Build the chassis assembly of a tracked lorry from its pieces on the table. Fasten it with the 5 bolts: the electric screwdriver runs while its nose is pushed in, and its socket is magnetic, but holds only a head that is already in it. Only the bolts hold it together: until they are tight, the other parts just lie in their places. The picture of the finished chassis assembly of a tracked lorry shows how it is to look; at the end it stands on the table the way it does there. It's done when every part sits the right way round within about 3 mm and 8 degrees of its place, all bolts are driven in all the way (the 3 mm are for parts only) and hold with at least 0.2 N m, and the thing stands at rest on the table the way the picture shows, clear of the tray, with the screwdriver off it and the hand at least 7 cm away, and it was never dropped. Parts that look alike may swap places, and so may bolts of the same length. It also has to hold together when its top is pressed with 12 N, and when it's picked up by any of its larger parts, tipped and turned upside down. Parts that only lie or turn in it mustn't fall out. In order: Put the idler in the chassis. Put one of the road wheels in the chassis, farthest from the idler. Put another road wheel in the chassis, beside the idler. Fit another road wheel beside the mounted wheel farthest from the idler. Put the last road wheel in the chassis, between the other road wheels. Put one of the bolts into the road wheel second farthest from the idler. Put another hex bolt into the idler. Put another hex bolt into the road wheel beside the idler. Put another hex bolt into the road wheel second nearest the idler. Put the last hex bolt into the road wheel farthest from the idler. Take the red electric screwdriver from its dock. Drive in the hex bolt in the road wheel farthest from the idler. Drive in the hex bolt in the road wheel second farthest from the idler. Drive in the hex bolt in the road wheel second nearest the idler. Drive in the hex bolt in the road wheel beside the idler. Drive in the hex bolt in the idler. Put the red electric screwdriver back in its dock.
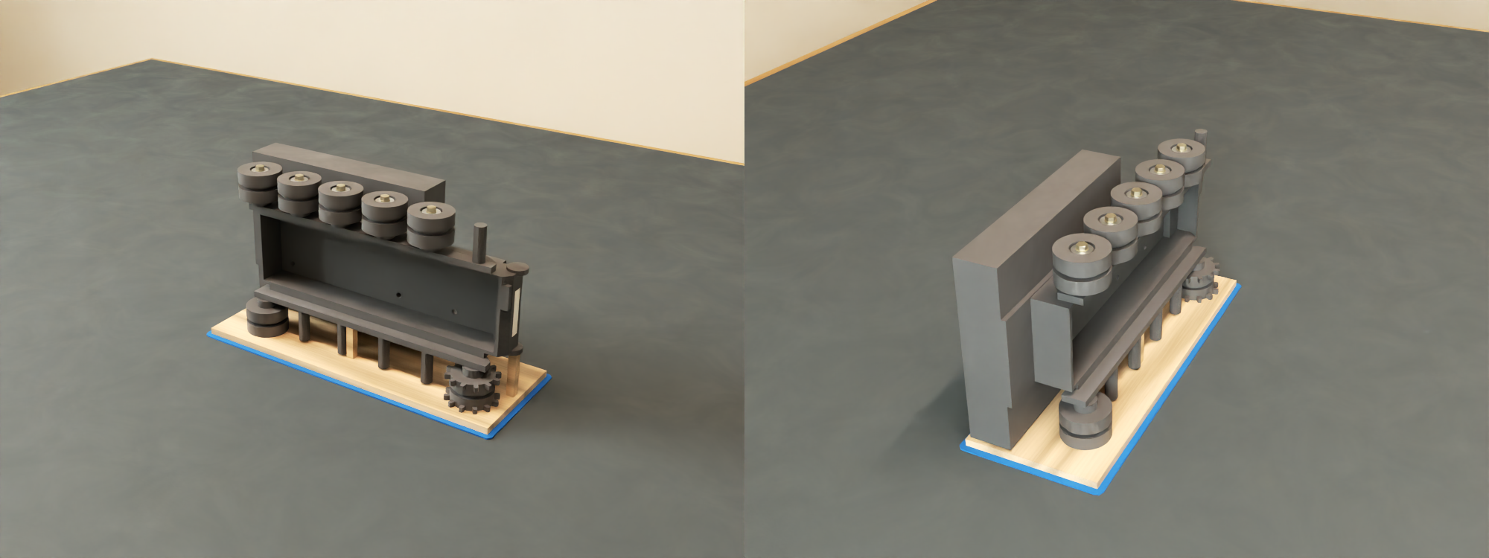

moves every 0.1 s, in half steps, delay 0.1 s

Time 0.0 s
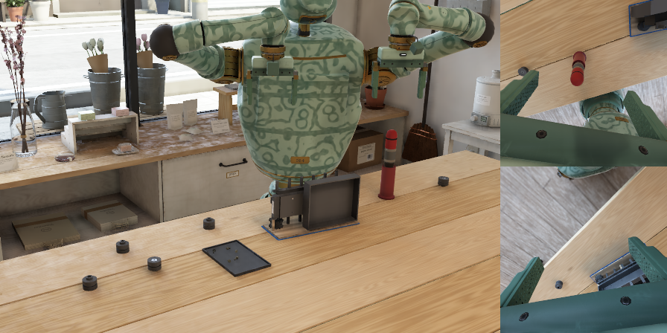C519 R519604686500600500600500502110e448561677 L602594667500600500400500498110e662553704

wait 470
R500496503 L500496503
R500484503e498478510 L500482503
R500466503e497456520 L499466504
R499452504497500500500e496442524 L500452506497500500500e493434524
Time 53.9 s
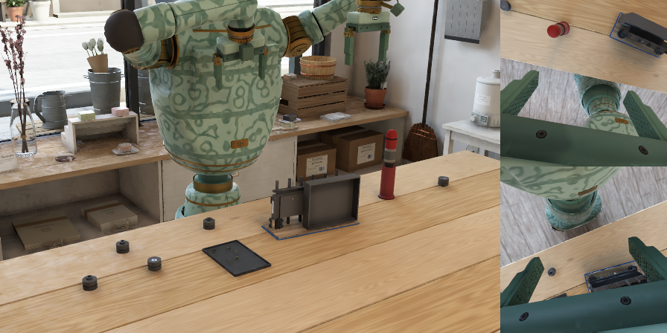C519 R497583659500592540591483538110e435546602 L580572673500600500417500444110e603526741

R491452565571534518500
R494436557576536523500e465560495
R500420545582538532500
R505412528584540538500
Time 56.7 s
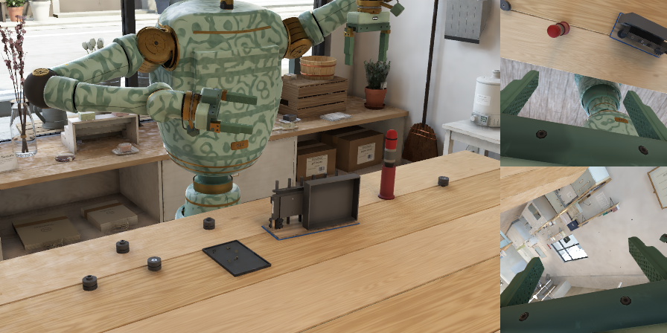C519 R507593609599512495508466594110e381581624 L580572673500600500417500444110e603526741

hold
hold
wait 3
R500504503501500501460 L503504503500502500500
R501516510504498507460 L511512506500506500500
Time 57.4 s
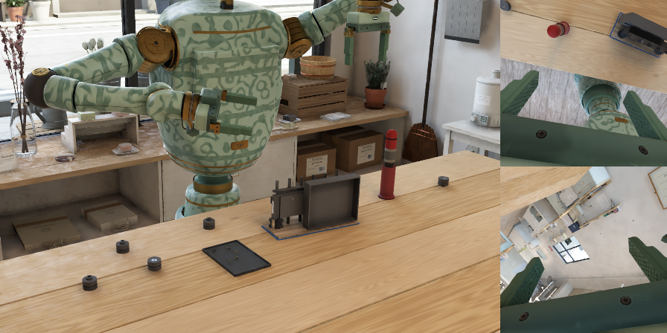C519 R507593609599513496509465593110e381581624 L580572673500600500417500445110e603527741

R503534520510494516460 L525524512500514500500
R503556528518492524472 L541540519500524500500
R500576537525490534500 L553554526500536500500
R494588545529490544500 L562566532500544500500
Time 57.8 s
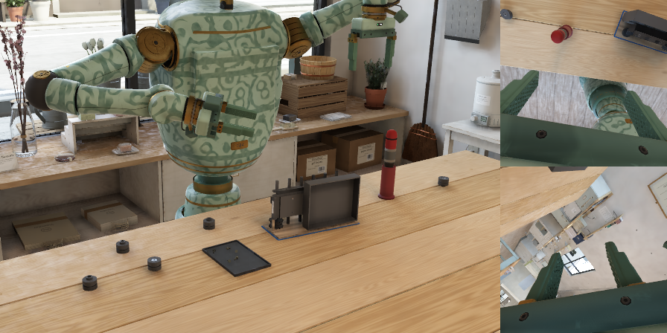C519 R507603614596527502510457590046e383584623 L587579676500600500410500457110e608535746

R484596549531490551500 L565570535499550499460
R474600551529492555500 L566574536499552499460
R463600545525496560500 L568576535501552499460
R452598539521500564500 L569576533501552499466
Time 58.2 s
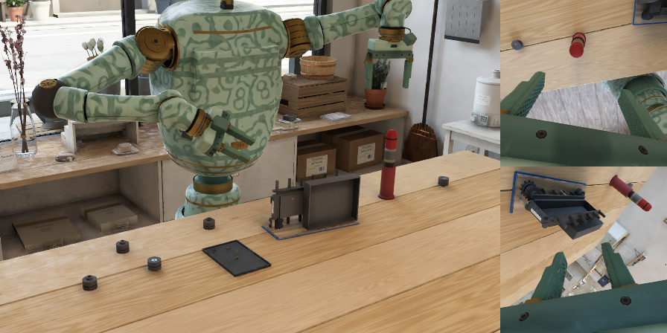C519 R504622623582555516521445580046e386588621 L599593682500600500401500489080e611547753

R445596529516504565500 L569576530499552499500
R440590519509508567500 L568574529499552499500
R436580506499512568500 L568574529500552500500
R434570492489514566500 L568576529499554499500
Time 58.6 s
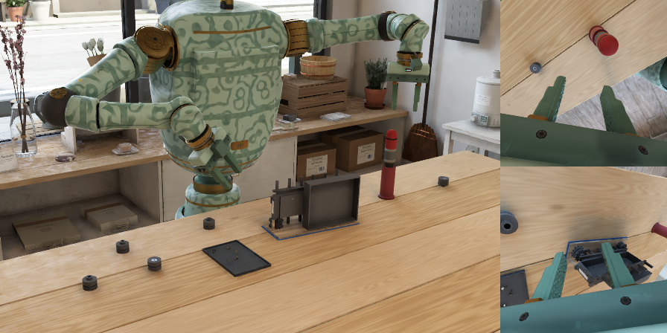C519 R492643630549584522549452572046e393592617 L614610689500600501404500528046e612559761

R439556478481516558500 L568576532499554499500
R447540471477516548500 L568576535499552499500
R461526471478512535500 L565576532499550499500
R475514477484508524500 L563578530499552499500
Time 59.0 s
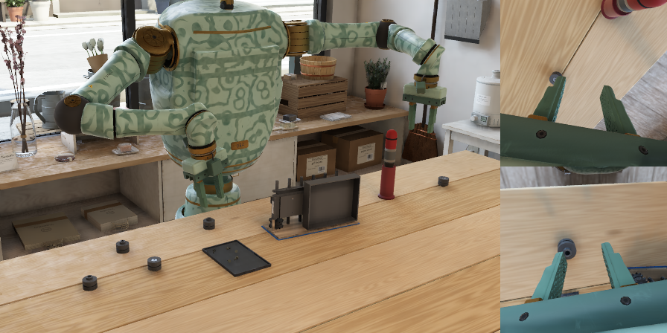C519 R479655627511599508572486568046e401595613 L629627696499600501423499564046e611565766

R486504486489506514500 L561578527499546499500
R494500494 L555578525499538499500e502514487
L548572520499528499500
L538560513497516497500
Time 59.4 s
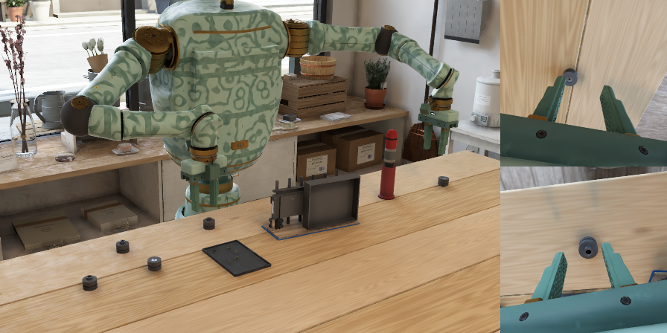C519 R476657623500600499576501565046e405595612 L643646704499600502451498587046e612570764

L527546507499506496500
L516526502500502497500
L506512500
hold
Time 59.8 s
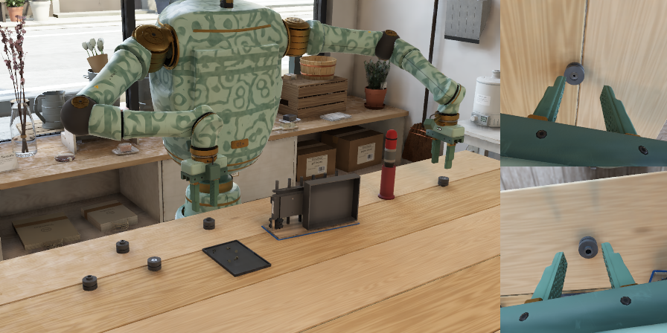C519 R476657623500600499575501566046e405595612 L648655706500600502456499590046e612573761

hold
hold
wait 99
L500500500
L501506496
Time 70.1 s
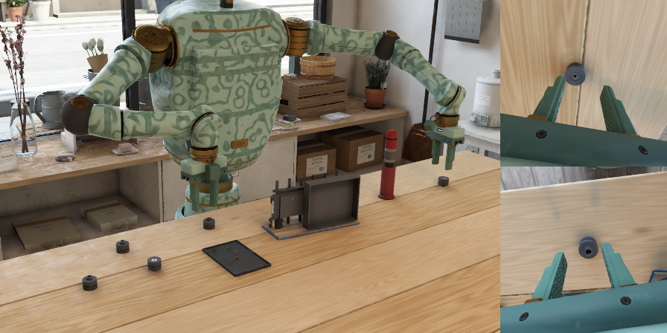C519 R476657623500600499575501566046e405595612 L648655705501600501456499590046e612573761

L503514492
L506524489
L509534489
L507540490
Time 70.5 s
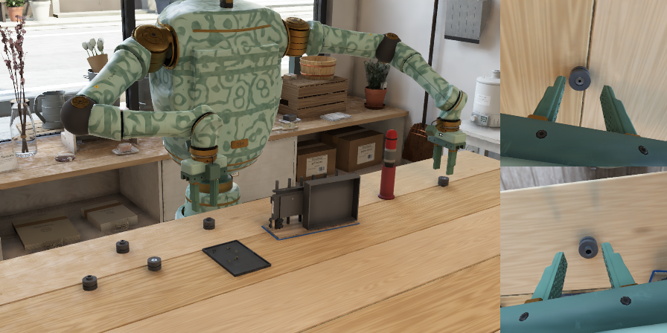C519 R476657623500600499575501566046e405595612 L649659703500600501456499590046e612575758

L504540493
L501530499
L500518500
hold
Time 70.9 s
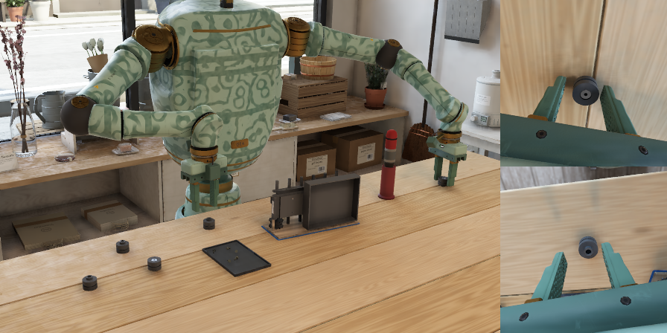C519 R476657623500600499575501566046e405595612 L650667702500600502456499590046e612579753

L499502501
L499500501500500500460
L500500500500500500460
L500498500500500500460
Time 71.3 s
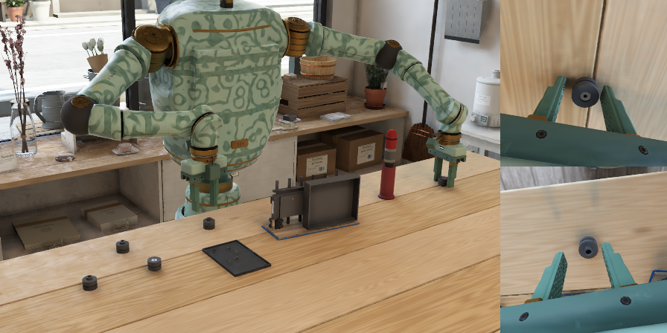C519 R476657623500600499575501566046e405595612 L650668702500600501456499590030e612579753

L500498500500500500490
L500498500500500500490
L499498501500500500490
hold
L500500500
hold
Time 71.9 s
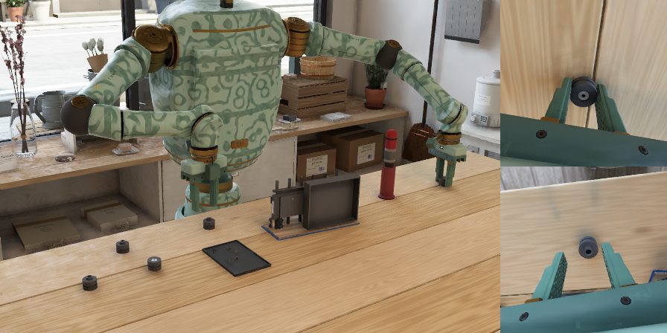C519 R476657623500600499575501566046e405595612 L650668702500600501456499590030e612579753

hold
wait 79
L500494500
L500486500
L499474493
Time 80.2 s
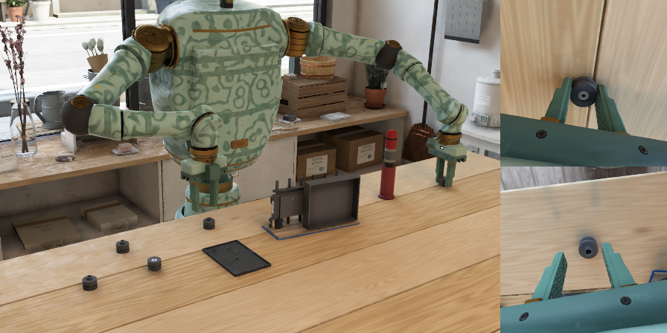C519 R476657623500600499575501566046e405595612 L651667702500600502456499590030e612579753

L497460483e506480500
L490448467
L481438452
L468436439
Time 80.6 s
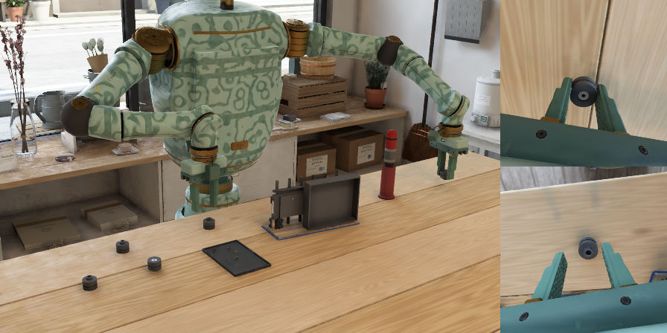C519 R476657623500600499575501566046e405596612 L650659698501600501456499590030e613576753

L457440433
L448444430
L440450430499500501500
L431454433e500476463
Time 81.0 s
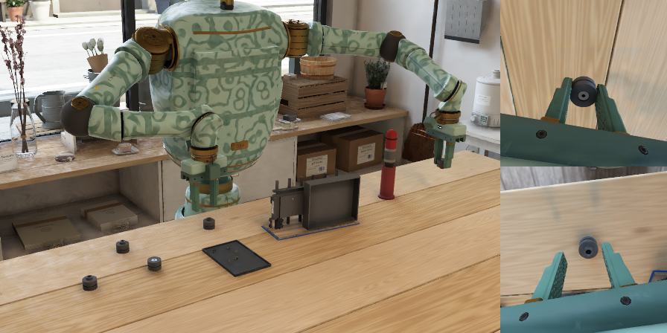C519 R476657623500600499575501566046e405595612 L639645682501600501456499590030e614571746

L427458437
L421460437
L419464437
L417464438
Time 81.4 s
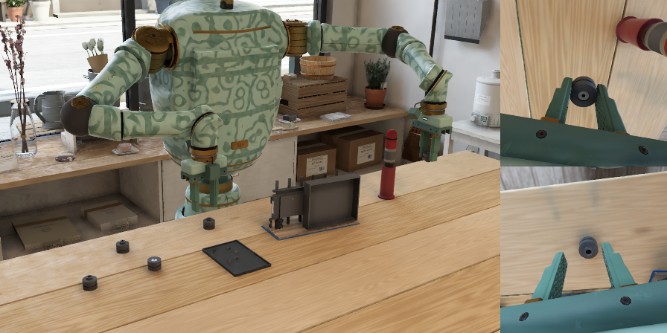C519 R476657623500600499575501566046e405595612 L623636667501600500456500590030e614566736

L413464440
L411466444e488474442
L414468447
L413472451
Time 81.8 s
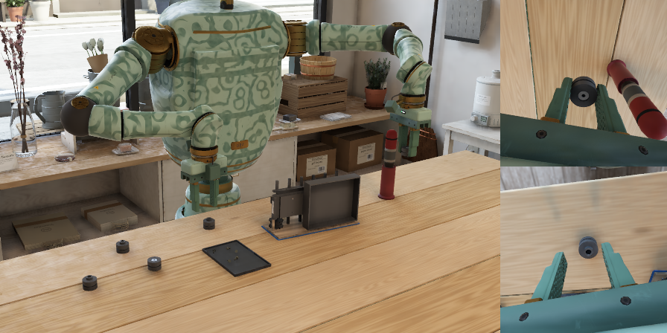C519 R476657623500600499575501566046e405595612 L607629656501600501456500590030e612562727

L410474454
L406478455
L404480457
L404486462
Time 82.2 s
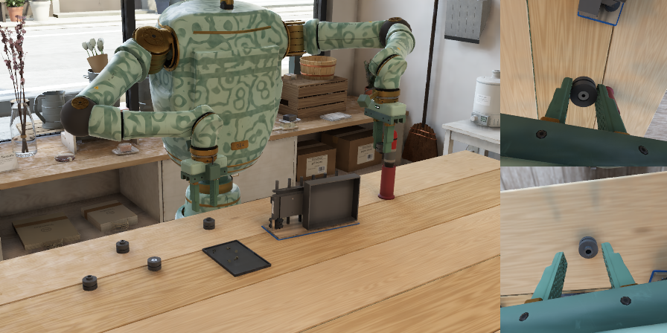C519 R476657623500600499575501566046e405595612 L587624645501600501456500590030e607558714

L408494472
L418502485
L432508496
L452510505
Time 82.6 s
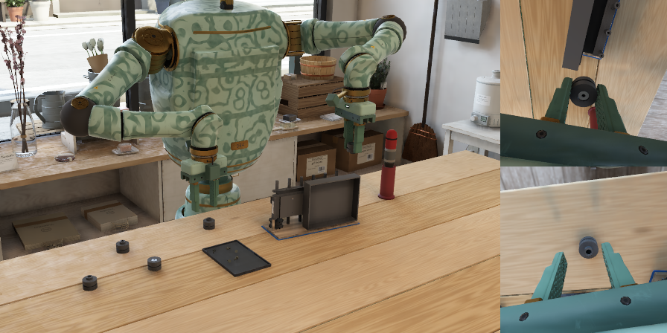C519 R476657623500600499575501566046e405595612 L566623639501600500456500590030e599555701

L474508508
L487506507
hold
hold
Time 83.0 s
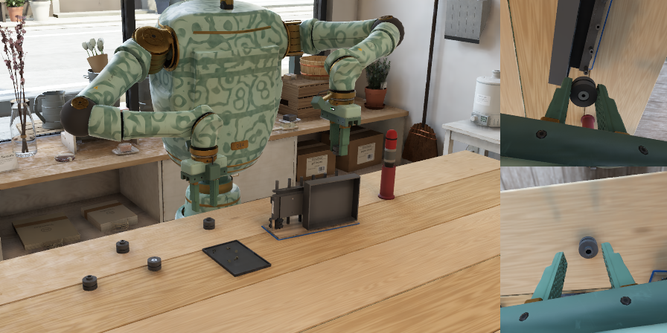C519 R476657623500600499575501566046e405595612 L560624640501600500456500590030e599556700

hold
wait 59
L499504501
L500512503e499500499
L500526503
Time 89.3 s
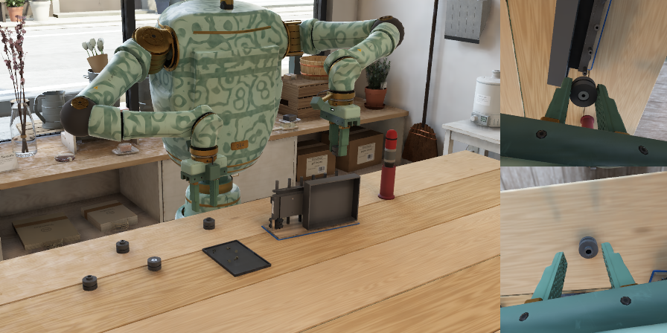C519 R476657623500600499575501566046e405595612 L560625640501600500456500590030e599556700

L500534503
L501534501
L501526501
L499514501
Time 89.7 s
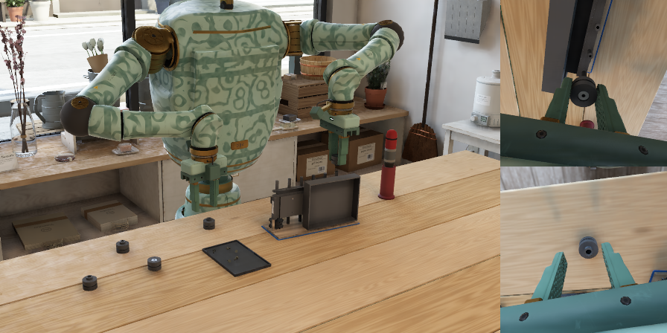C519 R476657623500600499575501566046e405595612 L561632640501600500456500590030e599560699

hold
hold
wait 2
L501500501
L501502501
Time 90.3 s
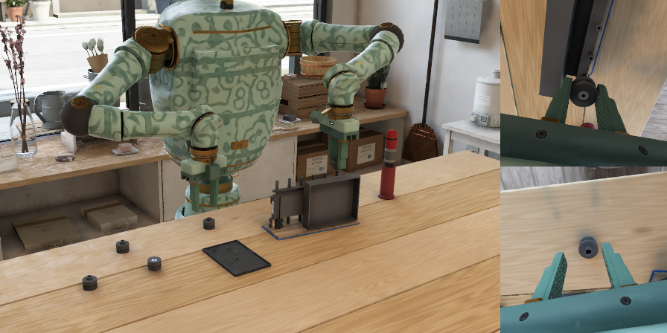C519 R476657623500600499575501566046e405595612 L560634640501600500456500590030e599560699

L499504501
L499506501
L499508501
L500510500
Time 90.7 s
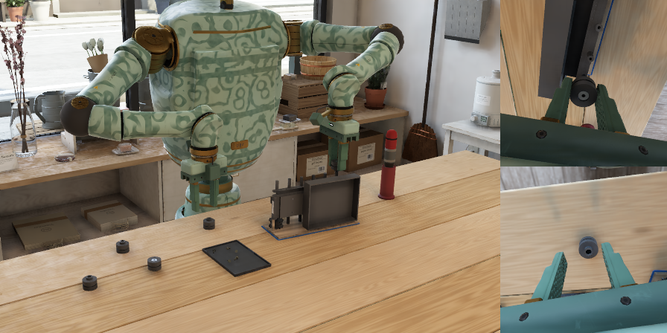C519 R476657623500600499575501566046e405595612 L560635640501600500456500590030e599561699

L500510500
L501508501
L501508501
L501510501
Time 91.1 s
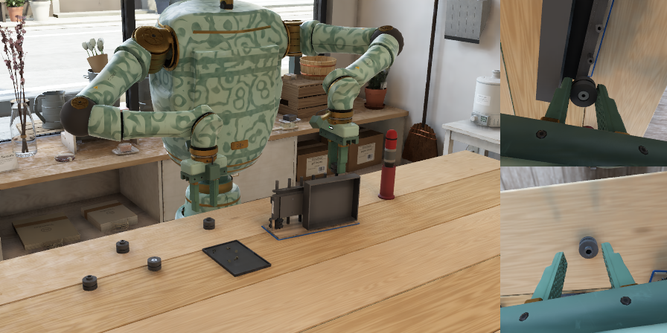C519 R475657623500600499575501566046e405595612 L560637640500600500456500590030e599562699

L500500500
hold
hold
hold
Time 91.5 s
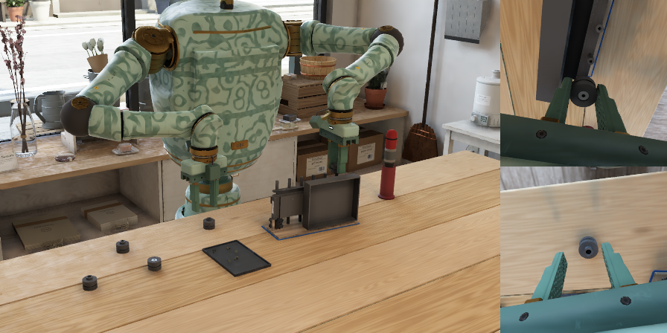C519 R476657623500600499575501566046e405595612 L560637640500600500456500590030e599562699

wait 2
L501500501
hold
L500504500
L500508500
L500512500
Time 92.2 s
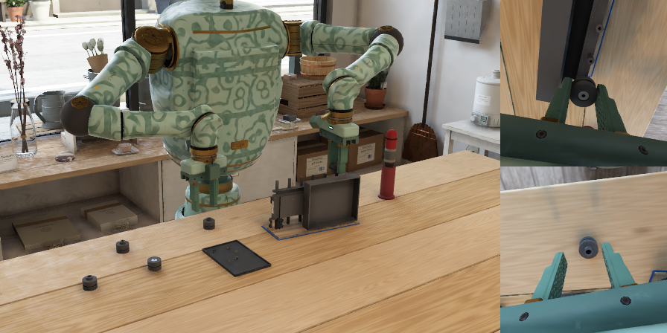C519 R475657623500600499575501566046e405595612 L560637640501600500456500590030e599562699

L500500500
hold
hold
hold
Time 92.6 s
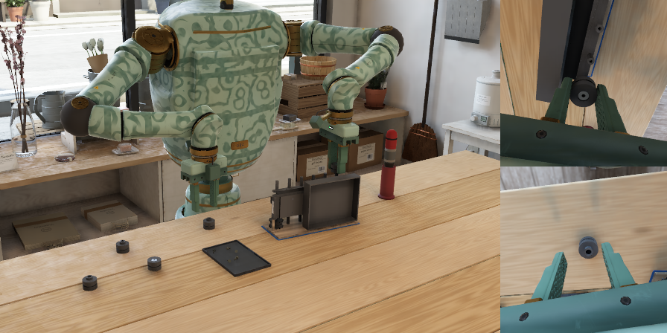C519 R476657623500600499575501566046e405595612 L560637640500600500456500590030e599562699

hold
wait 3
L500500503
L500502503
L500506503
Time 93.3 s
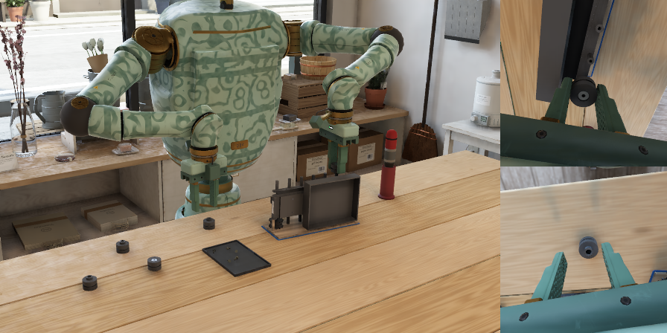C519 R476657623500600499575501566046e405595612 L560637640501600500456500590030e599562699

L500510503
L500512503
L500508503
L500508503
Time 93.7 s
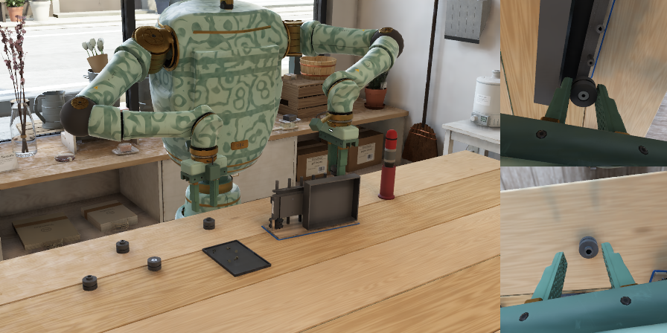C519 R476657623500600499575501566046e405595612 L560639640500600500456500590030e599563699

L500510503
L500510503
L500508503
L500508503
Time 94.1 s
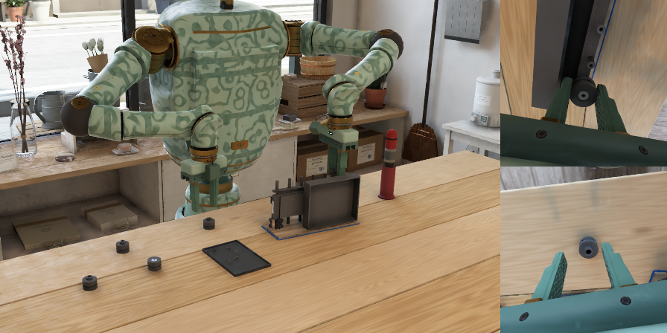C519 R476657623500600499575501566046e405595612 L560641640501600500456500590030e599565699

L500506503
hold
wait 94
L500502503500500500514
L500502503500500500507
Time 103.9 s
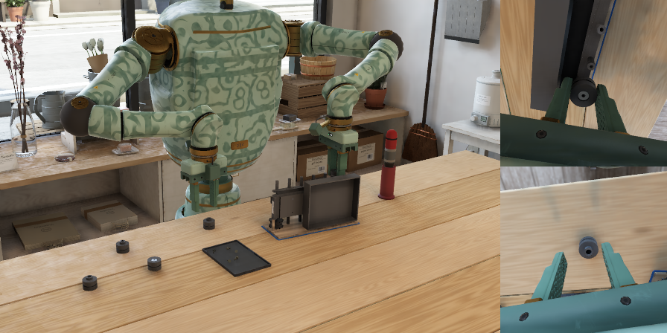C519 R476657623500600499575501566046e405595612 L560641640501600500456500590032e599565699

hold
hold
R500502500 L500496500
R504508499 L500492500
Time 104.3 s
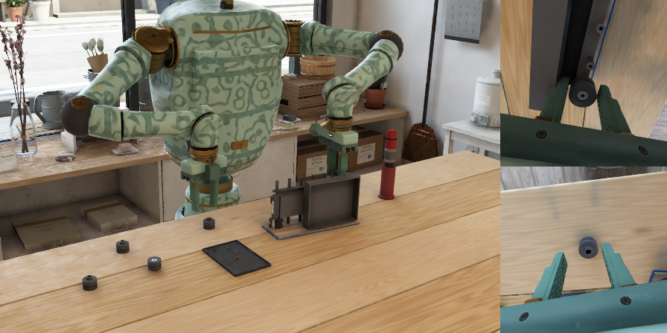C519 R476657623500600499575501566046e405595612 L560642641501600500456500590037e599566699

R509518497 L500486500
R513530496 L500476500
R511538494 L500470500
R506540497 L500466500
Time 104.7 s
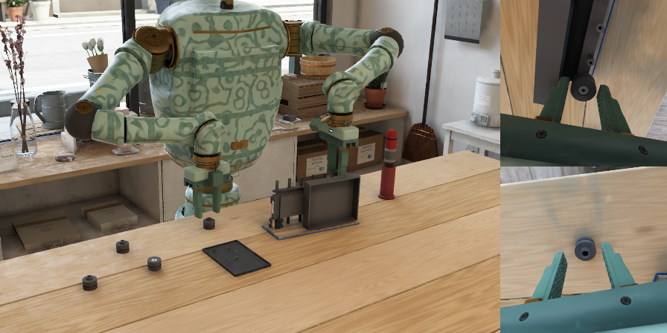C519 R478663622500600500575501566046e407599613 L560637641501600500456500590037e599563699

R503534500 L499472501
R501524501 L499480501
R500514500 L500490500
hold
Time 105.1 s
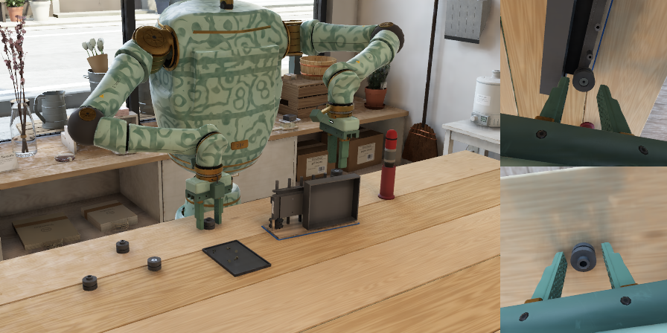C519 R478669622500600499575501566046e408602614 L560632640501600500456500590037e599560699

hold
R500498500500500500460
R500498500500500500460
R501500501500500500466
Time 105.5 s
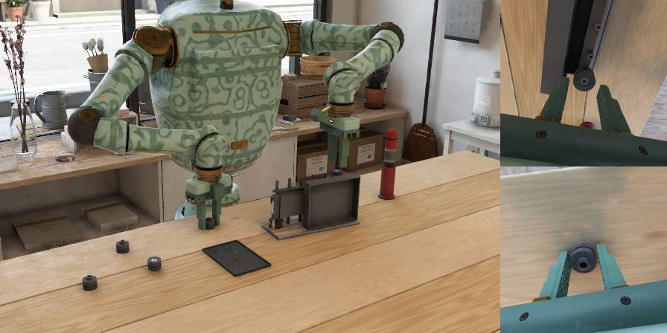C519 R478669622500600499575501566029e408602614 L560632640501600500456500590037e599560699

hold
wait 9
R500498500 L500498503
R499492501 L497494503497500506500
R499484501 L493488504493500513500
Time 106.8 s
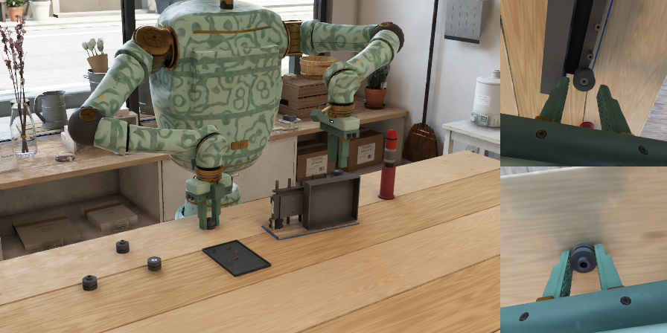C519 R478669622500600500575501566029e408601614 L560632641500600500456500590037e600560700

R506468503504500493500 L486480508483502525500
R514450506509500486500 L477472511474500539500
R527432513517500475500 L472460514467500549500
R541416519526500461500 L469452514461500558500
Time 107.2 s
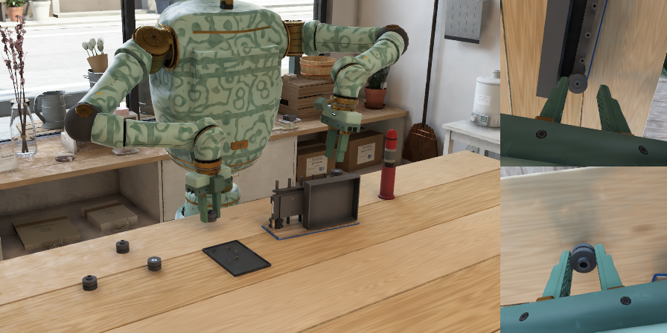C519 R480662622505600503575495566029e406599613 L557628642482598488456503590037e605564709

R555408525533500451500 L466448514458500563500
R565404526539500445500 L466446514458500566509
R572402528540500441500 L467444515457502565500
R575402528539500440500 L467440515457500565500
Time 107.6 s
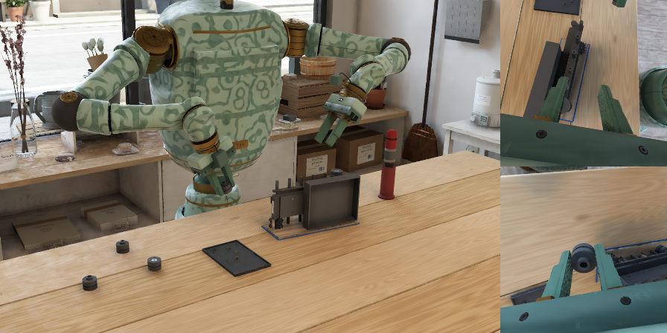C519 R491643627537590525567456560029e398592614 L550618645443573463454509588046e612576731

R575404530539500440500 L466440514458500563500
R573404532540500438500 L466442511460500562500
R573406529540500438500 L467450507466500553500
R573408529539502440500 L469458503473498541500e464580515
